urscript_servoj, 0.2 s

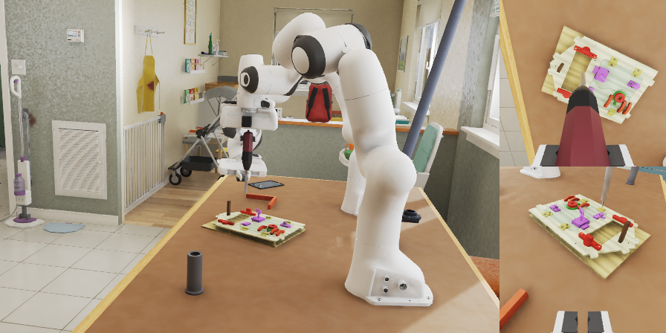R joints -31 33 20 120 44 78 25, 526 -297 113, -31 87 -38, 93 37 7, 8. L joints -9 20 60 107 -19 64 -32, 482 -74 314, 0 -1 -100, -100 0 0, 34. Camera 208 1624 590, 15 -96 -22, -99 -16 4
servoj([-0.5390, 0.5817, 0.3501, 2.0937, 0.7756, 1.3566, 0.4420]) # right
rq_move(231) # right
servoj([-0.1567, 0.3432, 1.0531, 1.8710, -0.3278, 1.1086, -0.5545]) # left
rq_move(146) # left

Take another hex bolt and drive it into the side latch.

servoj([-0.5336, 0.5003, 0.2885, 2.1391, 0.6675, 1.2490, 0.3908]) # right
rq_move(199) # right
servoj([-0.3075, 0.2012, 1.1168, 2.0454, -0.2096, 1.0087, -0.6587]) # left
rq_move(255) # left
